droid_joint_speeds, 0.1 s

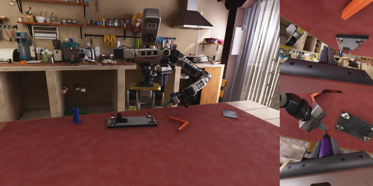R joints 95 1 -86 87 -85 94 47, 380 80 1002, -1 0 -100, 65 -76 0, 30. L joints 48 47 -66 93 116 -68 97, 384 91 852, -28 -76 -59, 94 -34 0, 1. Torso joints 406. Base. Camera 1499 -140 1274, -96 6 -29, 5 100 3

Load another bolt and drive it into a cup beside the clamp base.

[0.00, 0.00, 0.00, 0.00, 0.00, 0.00, 0.00, 1.00, 0.00, 0.00, 0.00, 0.00, 0.00, 0.00, 0.00, 1.00, 0.000, 0.000, 0.000, 0.00]
